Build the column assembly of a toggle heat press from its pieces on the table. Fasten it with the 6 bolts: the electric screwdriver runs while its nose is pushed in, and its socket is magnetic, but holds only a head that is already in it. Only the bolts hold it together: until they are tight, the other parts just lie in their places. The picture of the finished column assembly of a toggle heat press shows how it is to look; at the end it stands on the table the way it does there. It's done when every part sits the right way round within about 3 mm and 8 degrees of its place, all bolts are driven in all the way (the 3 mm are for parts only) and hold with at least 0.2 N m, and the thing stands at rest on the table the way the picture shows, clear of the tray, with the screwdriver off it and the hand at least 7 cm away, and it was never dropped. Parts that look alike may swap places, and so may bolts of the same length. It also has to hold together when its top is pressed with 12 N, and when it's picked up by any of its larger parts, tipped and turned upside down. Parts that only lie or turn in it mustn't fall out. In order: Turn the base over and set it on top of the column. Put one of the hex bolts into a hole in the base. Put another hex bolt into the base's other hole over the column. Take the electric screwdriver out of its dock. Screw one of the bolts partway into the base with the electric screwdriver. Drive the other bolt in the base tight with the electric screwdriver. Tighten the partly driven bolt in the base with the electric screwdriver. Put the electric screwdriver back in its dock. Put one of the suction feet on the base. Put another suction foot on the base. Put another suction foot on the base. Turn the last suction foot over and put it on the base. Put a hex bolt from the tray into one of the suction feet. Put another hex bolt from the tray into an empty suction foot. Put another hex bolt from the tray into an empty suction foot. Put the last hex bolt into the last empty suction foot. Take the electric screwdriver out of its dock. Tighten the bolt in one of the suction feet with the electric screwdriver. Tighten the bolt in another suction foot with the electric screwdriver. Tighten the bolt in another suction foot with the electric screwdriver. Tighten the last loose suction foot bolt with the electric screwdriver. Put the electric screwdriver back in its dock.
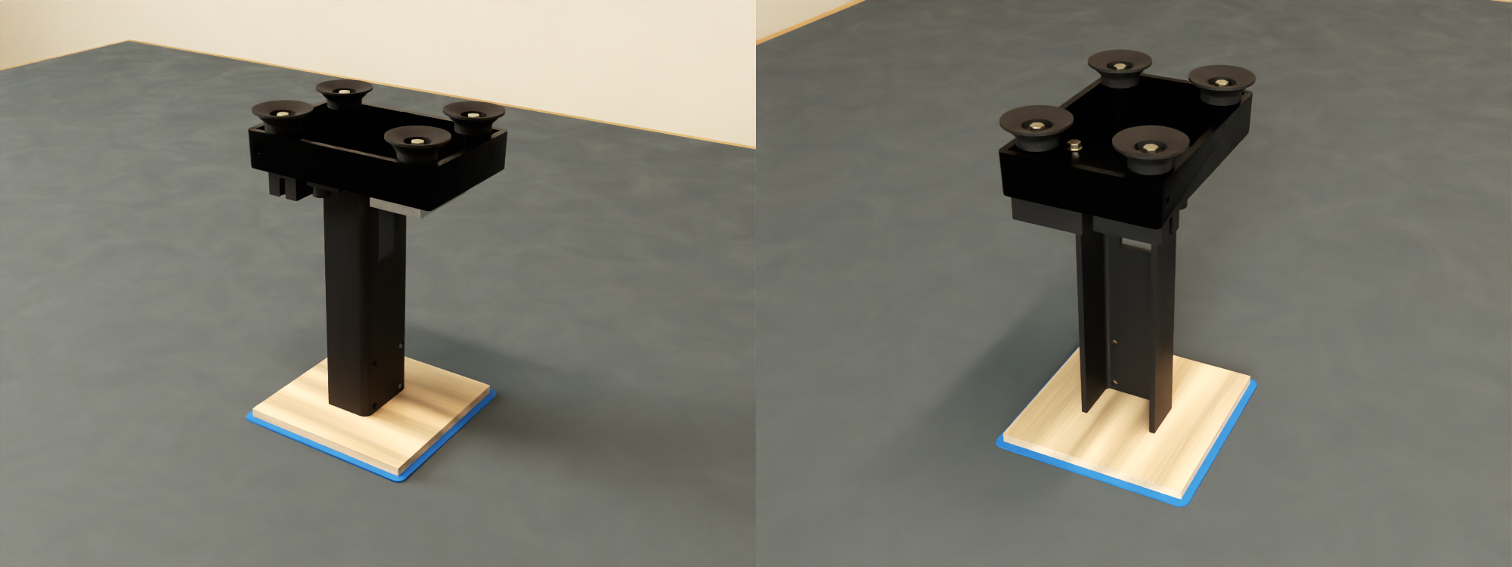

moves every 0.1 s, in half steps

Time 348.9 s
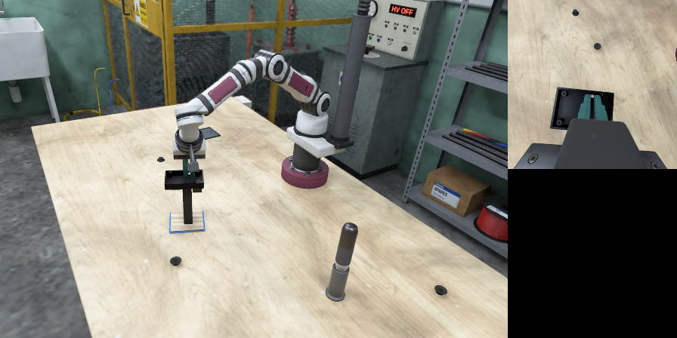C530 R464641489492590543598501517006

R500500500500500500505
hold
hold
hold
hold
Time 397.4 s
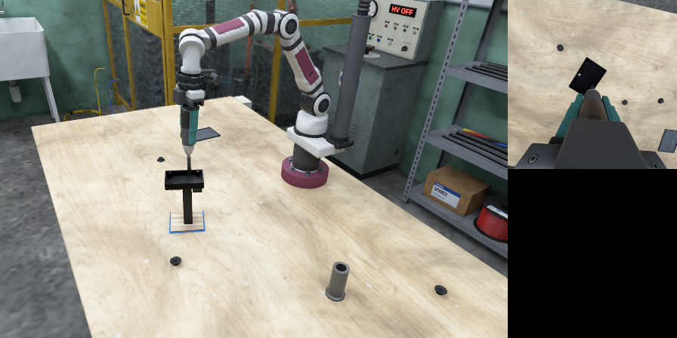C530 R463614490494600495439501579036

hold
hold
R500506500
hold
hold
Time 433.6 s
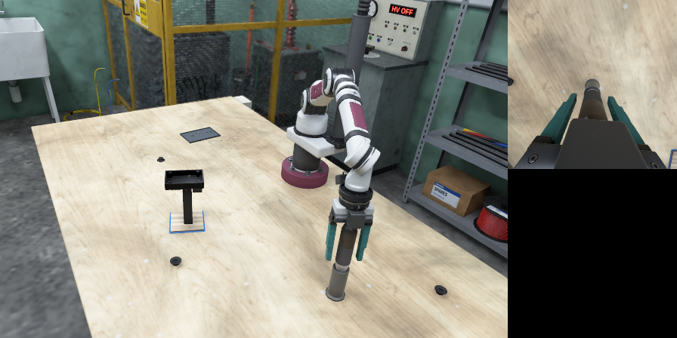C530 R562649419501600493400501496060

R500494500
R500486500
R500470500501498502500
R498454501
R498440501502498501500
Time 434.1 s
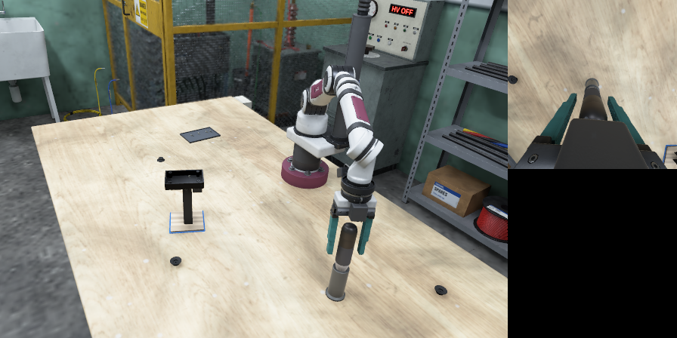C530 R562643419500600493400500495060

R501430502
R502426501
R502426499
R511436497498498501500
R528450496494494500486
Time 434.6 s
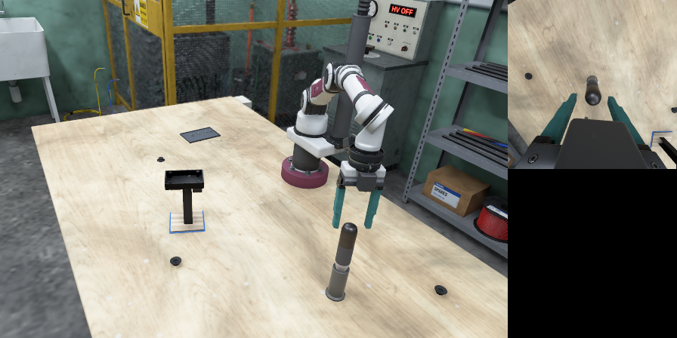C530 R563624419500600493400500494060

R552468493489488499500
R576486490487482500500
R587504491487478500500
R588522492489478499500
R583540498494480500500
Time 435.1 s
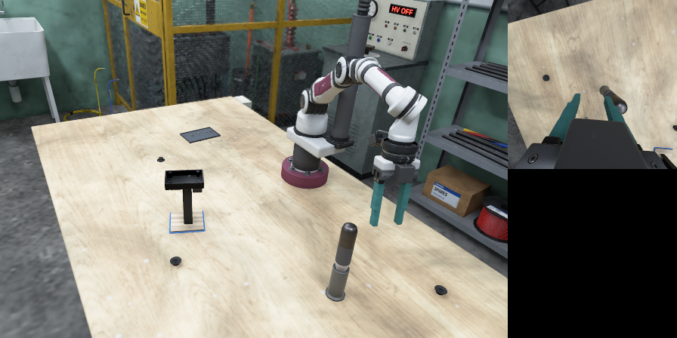C530 R582622416502599483402498479046

R576558502500482500500
R573568505501484498500
R571574508499484498500
R574578509499484498500
R574578509499484498500
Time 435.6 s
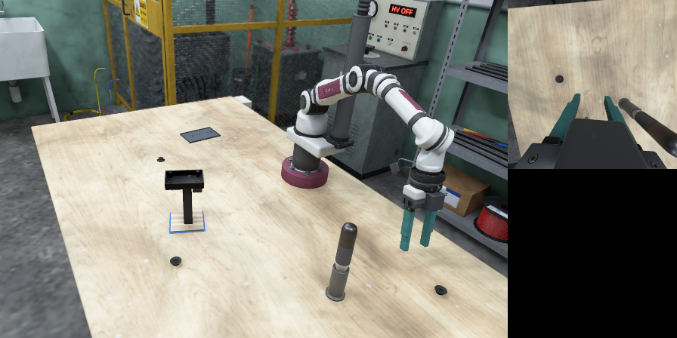C530 R602640418505599483407498464046

R574578509499486496500
R574578509497486497500
R575580507494486495500
R575580507494486493500
R569574506494488493500
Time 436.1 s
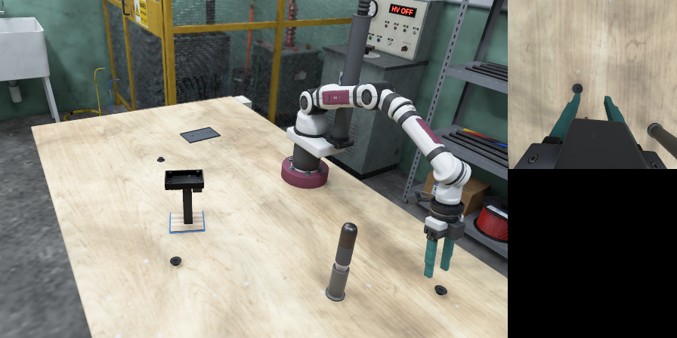C530 R621660420509598482412499452046

R561564507494490495500
R547548503494494495500
R530530502496496495500
R515516500
R506506500
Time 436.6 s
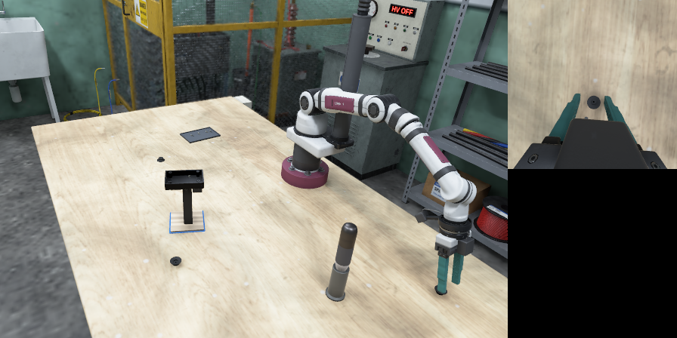C530 R632671421513597479415501448046

hold
hold
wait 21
R498502501
R491508505
R486514508
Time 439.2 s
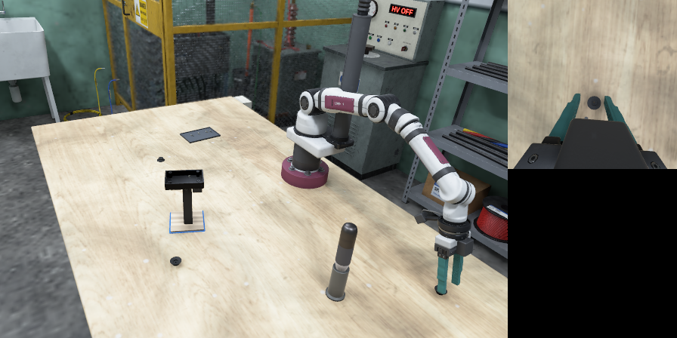C530 R631672422514597479415501448046

R486520508
R490522507
R495518504
R499512502
hold
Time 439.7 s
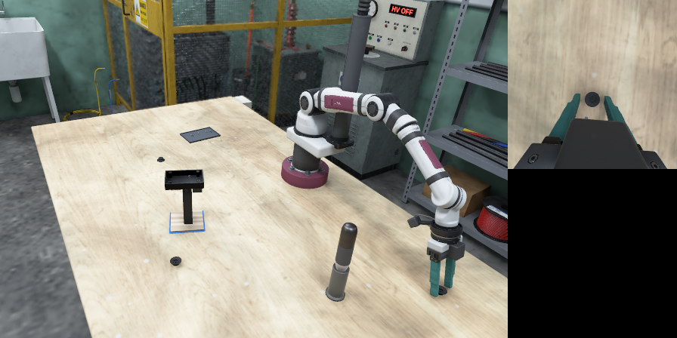C530 R629677423514597479415501448046

hold
R500500500500500500497
hold
hold
hold
R500500500500500500497
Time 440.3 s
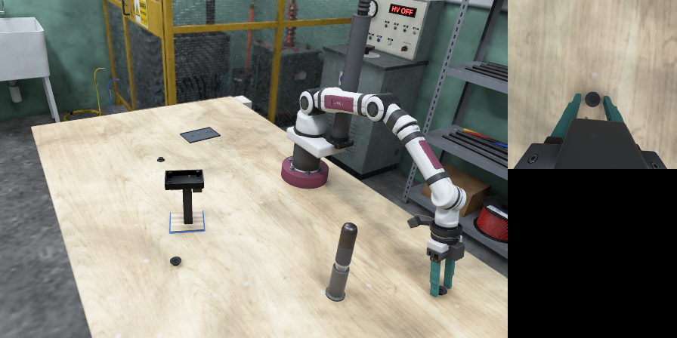C530 R629677423514597479415501448043

hold
R499500498500500500497
hold
R498500501500500500497
hold
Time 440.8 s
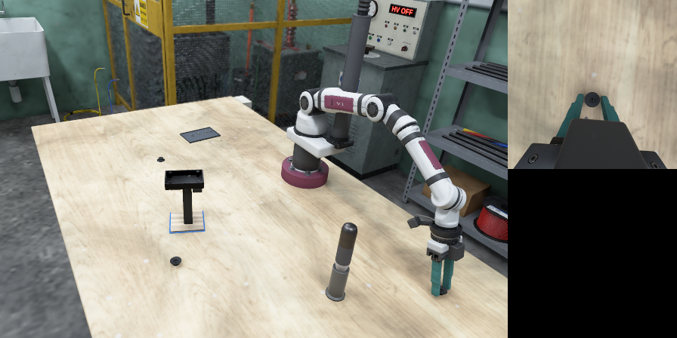C530 R629677423514597479415501448034

R500500500500500500497
hold
R500500500500500500497
hold
R500500500500500500497
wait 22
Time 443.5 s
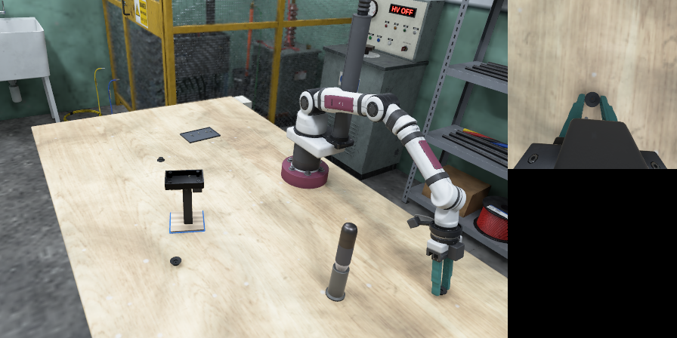C530 R629677423514597479415501448029

R500492500
R498474501
R490462503501502502500
R476464505503504503500
R457470509505506503500
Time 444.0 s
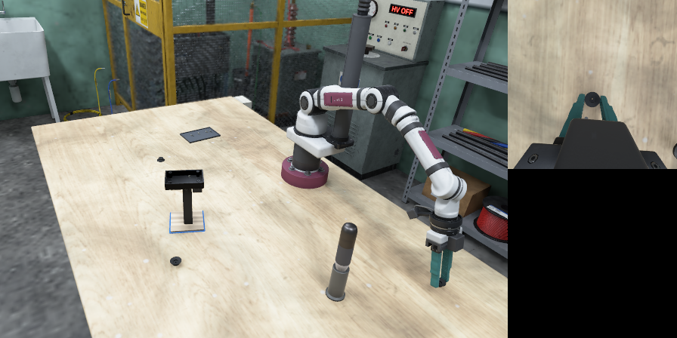C530 R626670424512597480414500449029

R438468515507510502500
R420462520507512504500
R408458521507514504500
R404456521507516502500
R402456521505518503500
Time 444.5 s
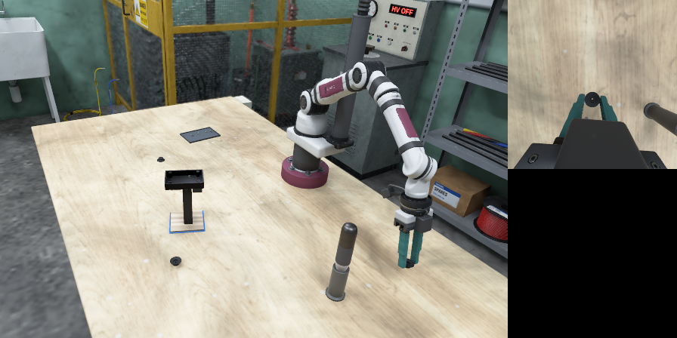C530 R603659429509598483408502460029

R402456521505520503500
R403454523505520503500
R404454523503520503500
R406454520501520502500
R406454520501522502500
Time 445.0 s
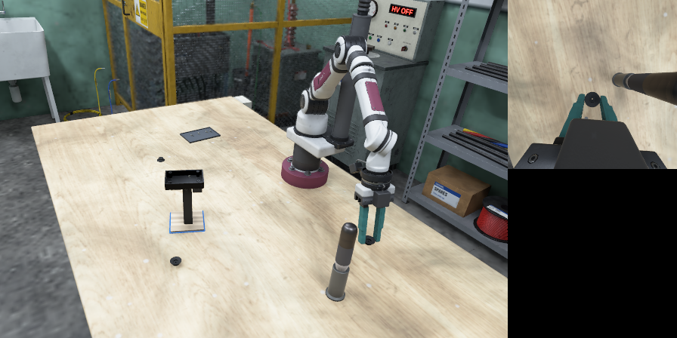C530 R578647434506598483403502477029

R403456519501522502500
R403456519498522501500
R403456519496524501500
R403454519495524504500
R403456519495524504500
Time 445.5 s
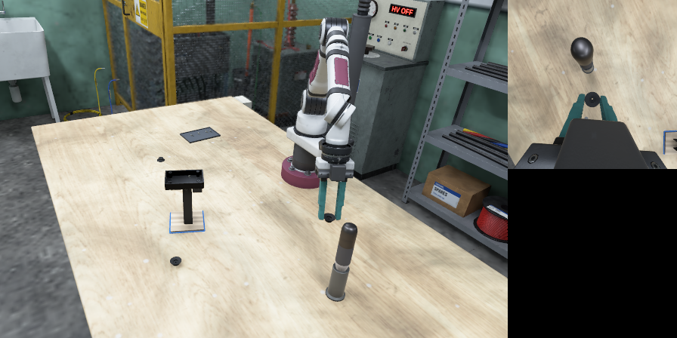C530 R553635439502598478400501498029

R403460523494524502500
R402466527496524501500
R402474534499526502500
R404486541501528502500
R404494548502528501500
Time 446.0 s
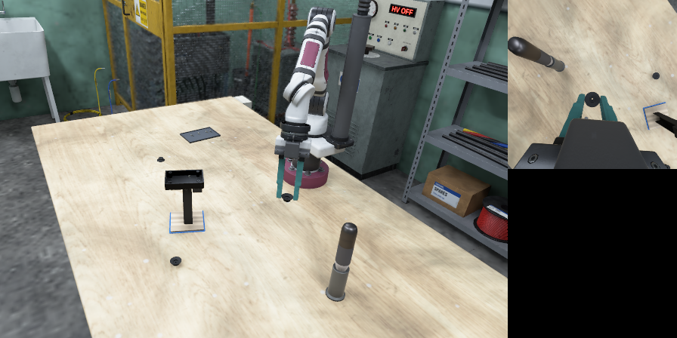C530 R527628448497597475402502521029

R404498550504528501500
R403500552504528501500
R403500552502528501500
R402500550501530502500
R402500550501530502500
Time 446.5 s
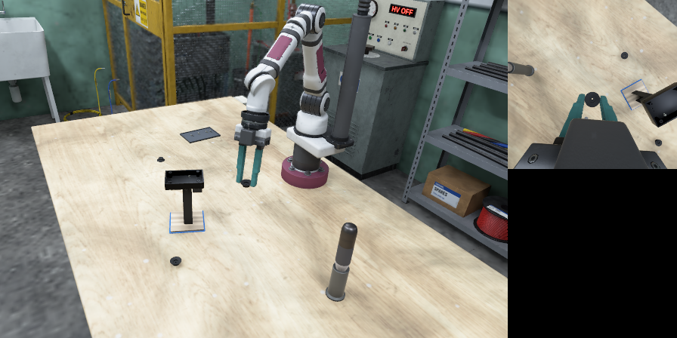C530 R504628460492597478409502542029

R403500552501528504500
R403500552501528504500
R406500549501528504500
R411500545501526502500
R426504539499520502500
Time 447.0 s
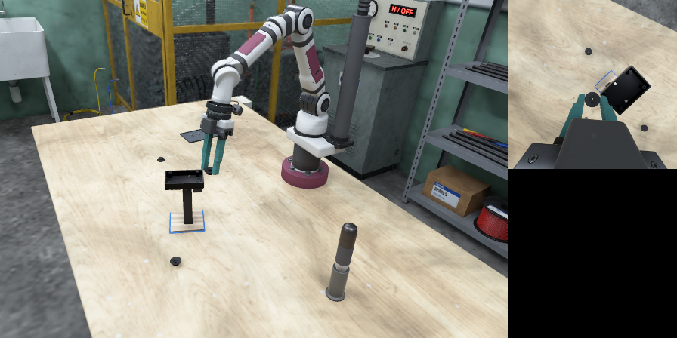C530 R478628475487597480424502564029

R446508529499514504500
R466516519501510504500
R484524509
R495524504
R498514501
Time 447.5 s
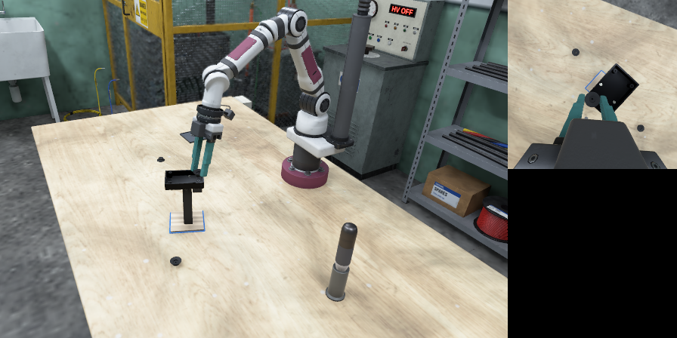C530 R472633478484597481427501569029

hold
hold
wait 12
R500504500
R499512498
R499516498
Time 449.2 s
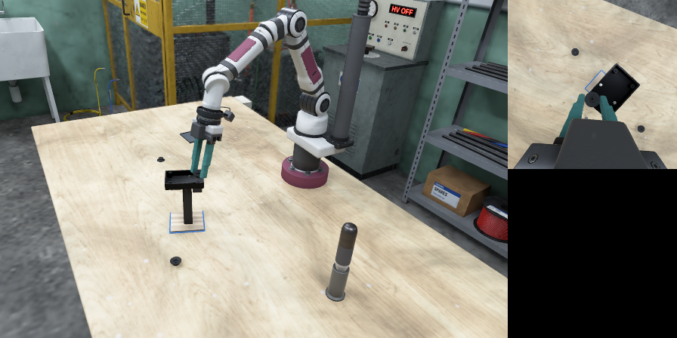C530 R472634478484597482427501569029

R500516500
R501512502
R500508500
R500506500
hold
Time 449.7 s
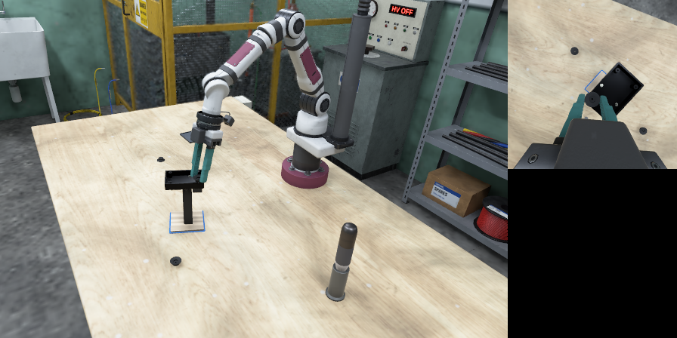C530 R472637478484597481427501569029

hold
hold
hold
hold
R500500500500500500509
hold
hold
hold
R500500500
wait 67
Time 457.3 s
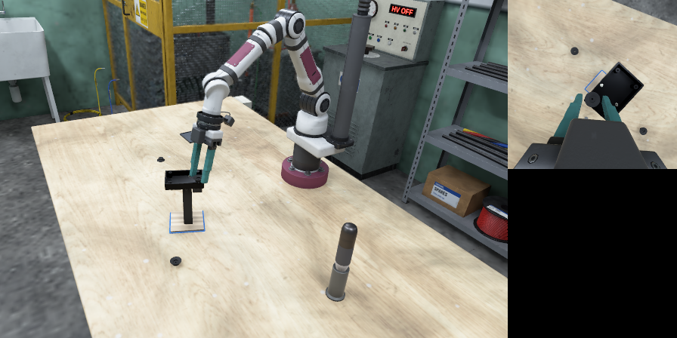C530 R472637478484597481427501569038

R500486500
R499468496500500500508
R490466474501500498500
R482480447503498497500
R482504439505498496500
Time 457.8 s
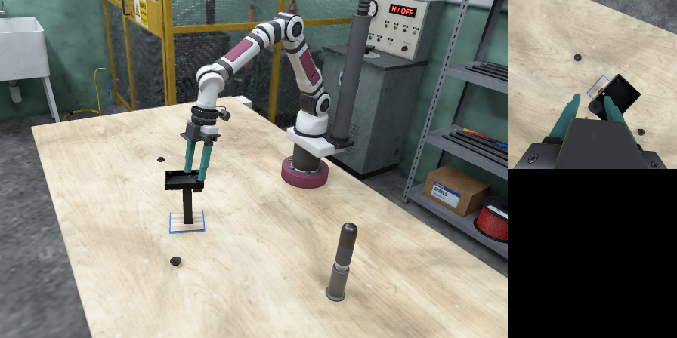C530 R470631473485597483427501568046

R485524442505498494500
R486546446505498494500
R488566447507500494500
R488580447508500493500
R490588445508500493500
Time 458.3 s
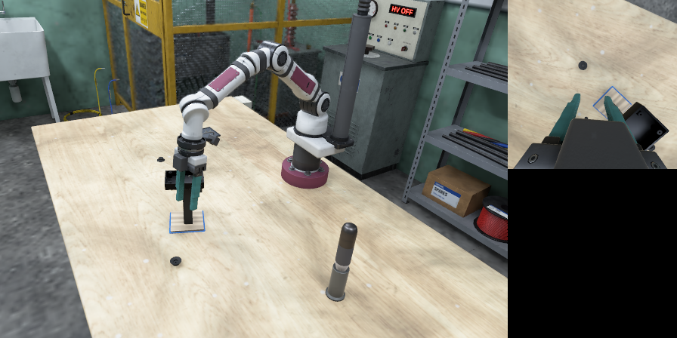C530 R466647457492599491426500568046

R488592441505500494500
R486592439501500498500
R485586444
R487576450497502503500
R490554461
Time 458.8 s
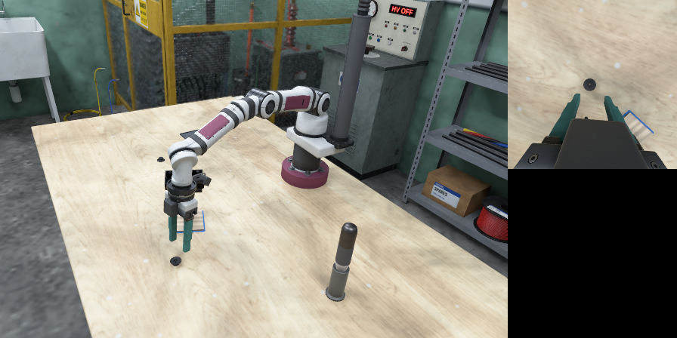C530 R463668443494600493427500568046

R492534473495500504500
R493518485
hold
R499502498
hold
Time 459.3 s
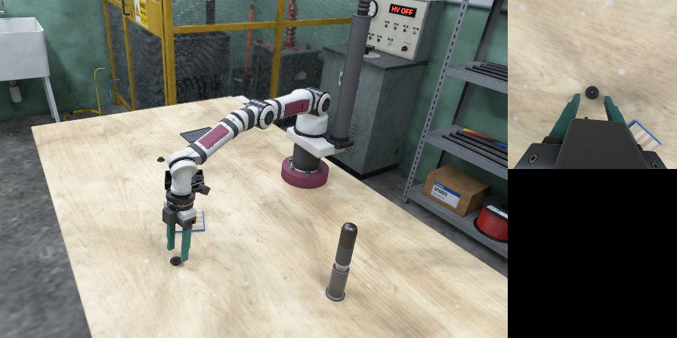C530 R462672441493599491427501568046

hold
hold
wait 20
R499502498
R496512493
R493522490
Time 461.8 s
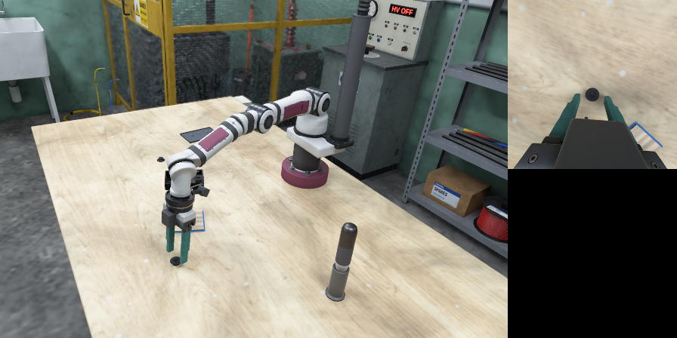C530 R462673440493599491427501568046

R496526495
R499524498
R500514500
hold
hold
hold
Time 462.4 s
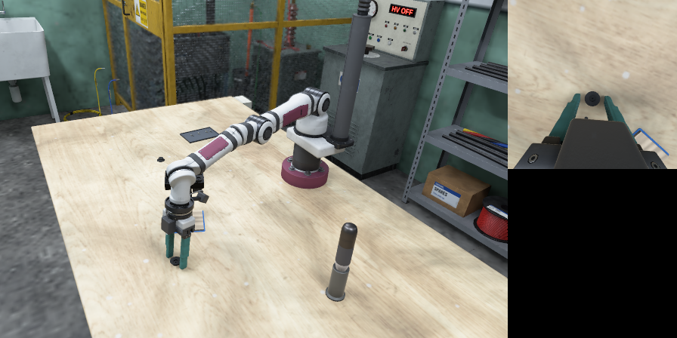C530 R461677439493599491427501568046

R500500500500500500497
hold
R500500500500500500497
hold
R500500500500500500497
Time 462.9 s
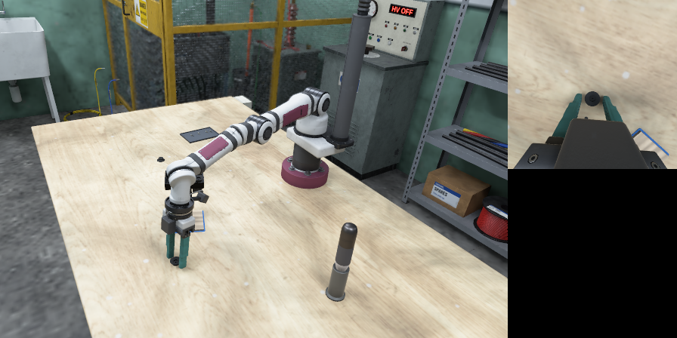C530 R461677439493599491427501568037

hold
R500500500500500500497
hold
R500500500500500500497
hold
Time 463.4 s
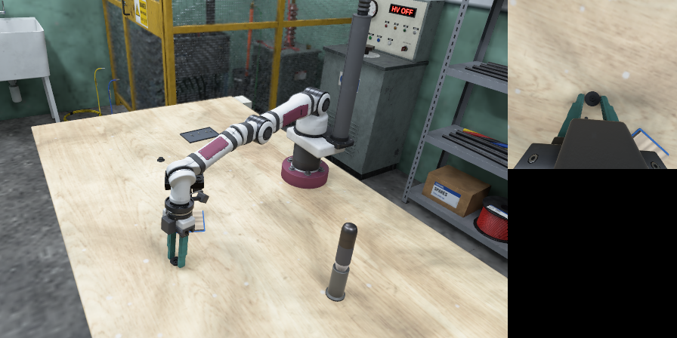C530 R461677439493599491427501568031

R500500500500500500497
hold
R500500500500500500497
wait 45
R501496502
R506484507
R510470514
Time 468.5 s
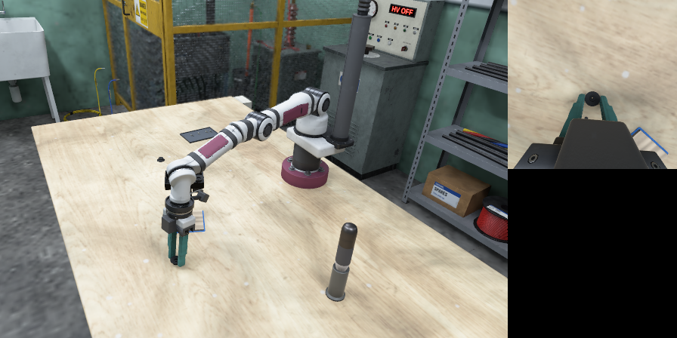C530 R462676440493599491427501568029

R509458522502502499500
R502452529502504499500
R493442533502506499500
R487428539502508499500
R484418544500510500500
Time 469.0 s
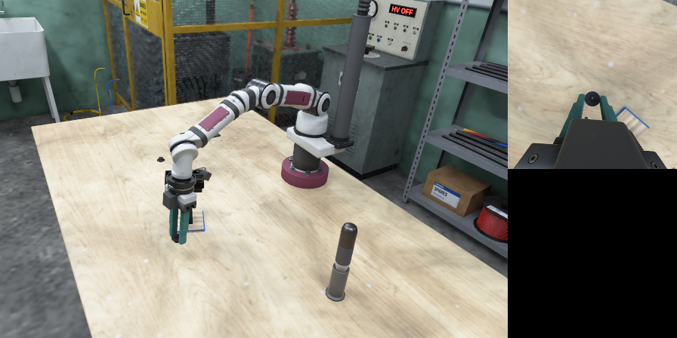C530 R461662447492599492430500571029

R483410549500510500500
R482408551500512500500
R481408549498512501500
R483414547497510503500
R484424544499510502500
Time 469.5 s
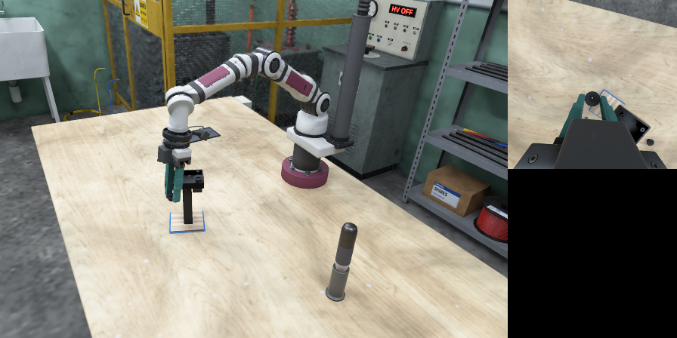C530 R457638460490599490437501578029

R485440542501510502500
R486460544502510499500
R488484556503512497500
R489504560505514494500
R493520540505510494500
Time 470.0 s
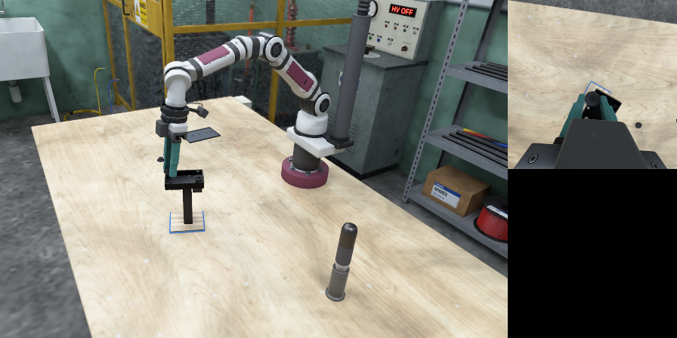C530 R453630473490599492445501584029

R498526515
R501518504
hold
hold
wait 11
R500502500
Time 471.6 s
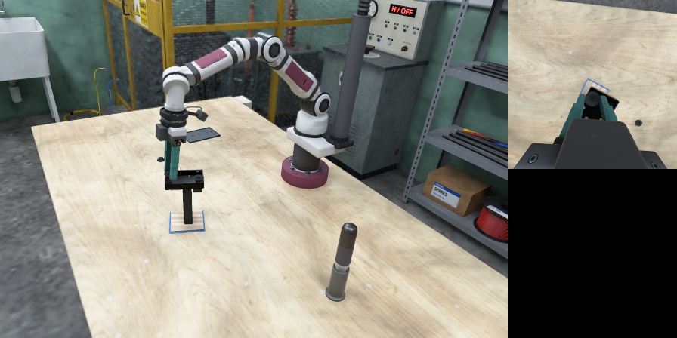C530 R453633475491599493447501585029

R498508501
R498514501
R500516500
R500514500
R499510498
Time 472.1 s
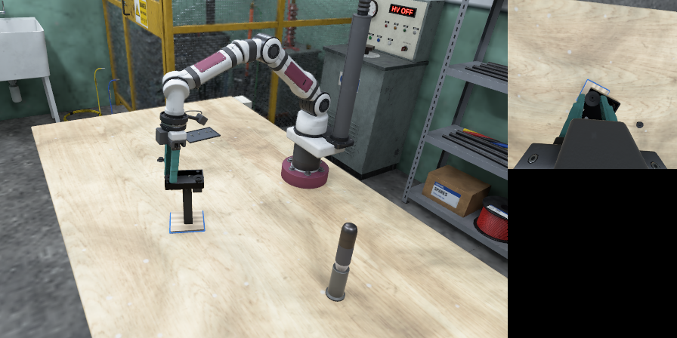C530 R453636475491599493447501585029

R499506498
R502504499
hold
hold
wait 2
R500502500500500500509
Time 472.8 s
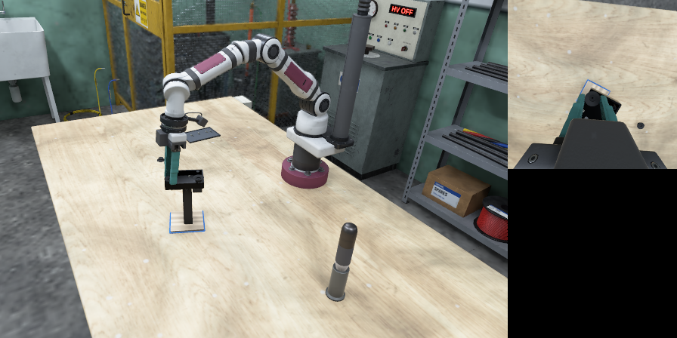C530 R453637475491599493447501585029

hold
hold
hold
hold
R500498500
hold
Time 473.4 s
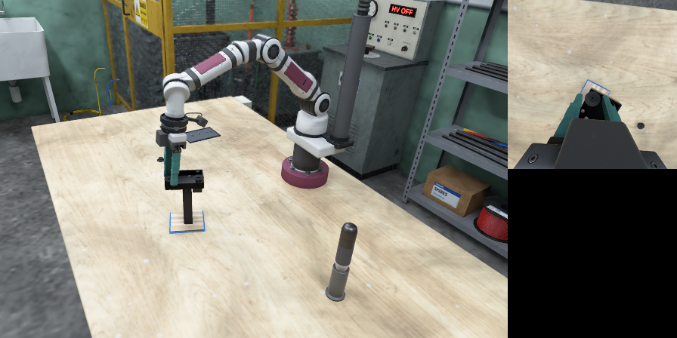C530 R453637475491599493447501585038

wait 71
R500498500
R500484500
R499466504
R499468517
R496480535502502501508
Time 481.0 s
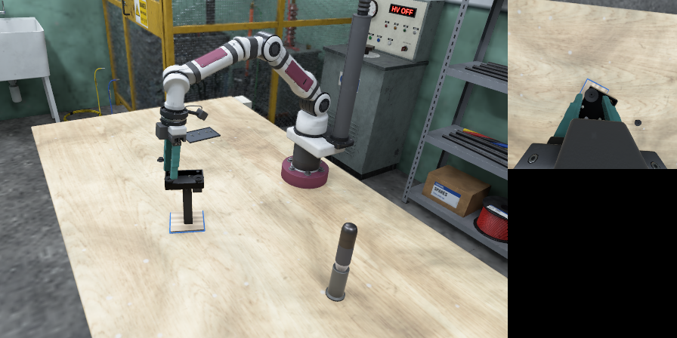C530 R453632477491599493447501585038

R493492561501506502500
R491496582499508502500
R490498599499510504500
R488502606500510506500
R493516602501510504500
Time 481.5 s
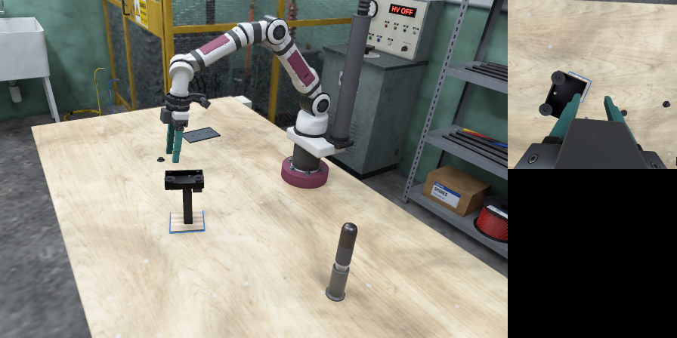C530 R451631496487599492452500588046

R498530597502512501500
R503550587503510497500
R511570578506510492500
R515582571507508489500
R516586568507508489500
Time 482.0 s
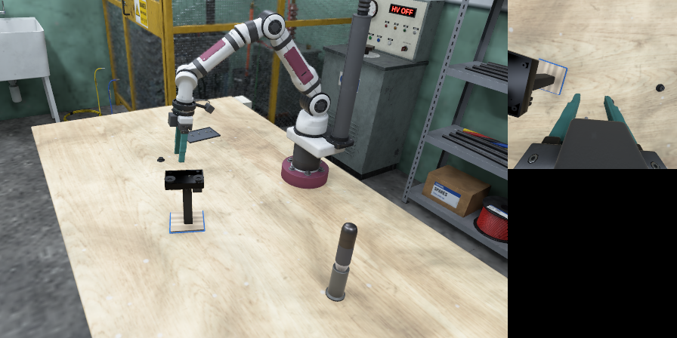C530 R452646521489599496461500592046

R516588568505510490500
R516586568503512491500
R516578560503510491500
R514568552502508493500
R510550539503506495500
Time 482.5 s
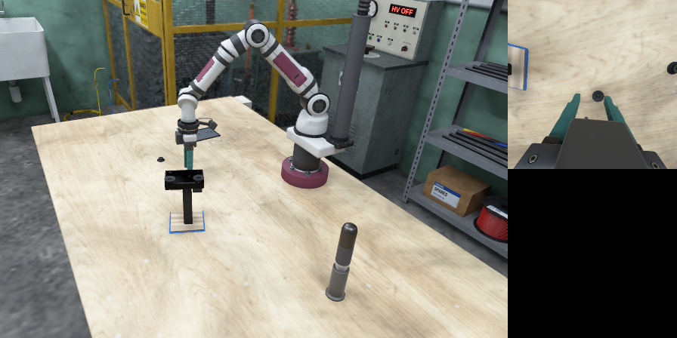C530 R456668537498600499469501595046

R505530524501506498500
R503514511
hold
hold
hold
hold
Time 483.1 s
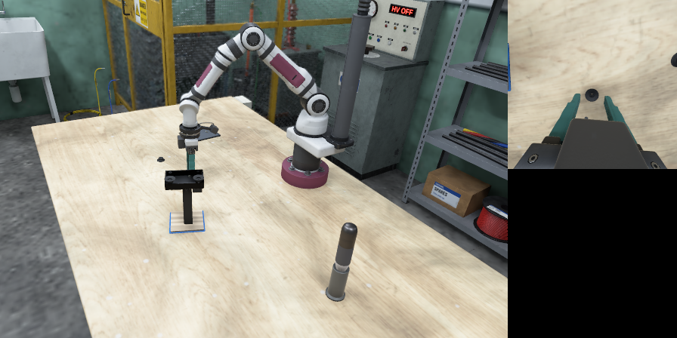C530 R457672541499600499472500596046

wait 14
R500502500
R499514498
R499524498
R499526498
R500520500
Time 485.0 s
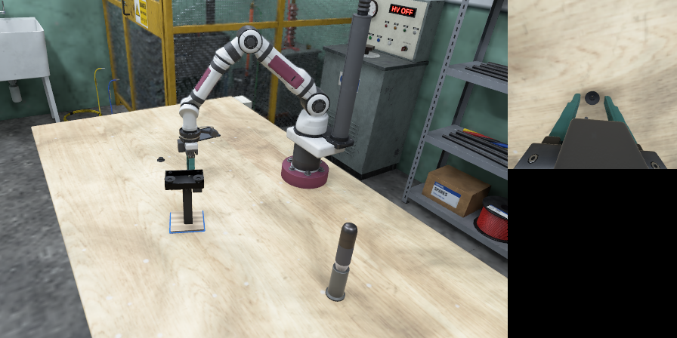C530 R457676540499600499472500596046

R500512500
hold
hold
R500500500500500500497
hold
hold
